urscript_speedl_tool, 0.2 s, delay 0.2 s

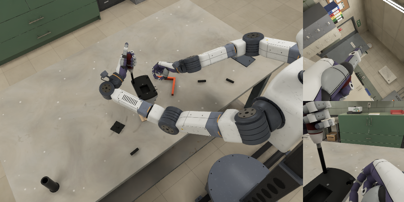R -40 951 819, -60 75 -27, -57 -16 81, 0, tips 18 41 106, 19 52 107, 6 44 68, -10 42 60, -21 40 55. L -98 781 816, 95 -19 26, 29 15 -94, 0, tips 69 -94 79, 22 -38 76, 5 -34 70, -11 -30 64, -29 -43 73. Base. Camera 1165, -5 81 58, 100 6 0

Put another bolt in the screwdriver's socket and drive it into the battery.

speedl(in_tool([0.000, 0.000, 0.000, 0.00, 0.00, 0.00]), a=5) # right
rq_move(255) # right
set_thumb([0.000, 0.000, 0.000]) # right
set_index([0.000, 0.000, 0.000]) # right
set_middle([0.000, 0.000, 0.000]) # right
set_ring([0.000, 0.000, 0.000]) # right
set_little([0.000, 0.000, 0.000]) # right
speedl(in_tool([-0.011, -0.002, -0.003, 0.00, 0.00, 0.00]), a=5) # left
rq_move(255) # left
set_thumb([0.000, 0.000, 0.000]) # left
set_index([0.000, 0.000, 0.000]) # left
set_middle([0.000, 0.000, 0.000]) # left
set_ring([0.000, 0.000, 0.000]) # left
set_little([0.000, 0.000, 0.000]) # left
set_base([0.000, 0.000, 0.00])
